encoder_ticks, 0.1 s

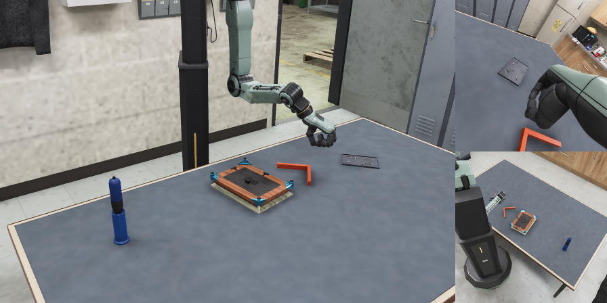R joints 62 -4 109 29 -78 -41, 382 -317 86, 6 4 -100, 95 -31 4, 0, tips 22 47 128, 25 63 131, 9 52 84, -14 49 75. Torso joints 708. Base. Camera -108 -1847 836, 7 89 -44, 100 -7 1
2749,2004,3292,2376,1159,1576,0,22,47,128,25,63,131,9,52,84,-14,49,75,708,0,0,2048

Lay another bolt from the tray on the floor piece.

2781,1966,3340,2338,1179,1634,1,22,48,127,25,62,129,9,52,84,-14,49,75,708,0,0,2048
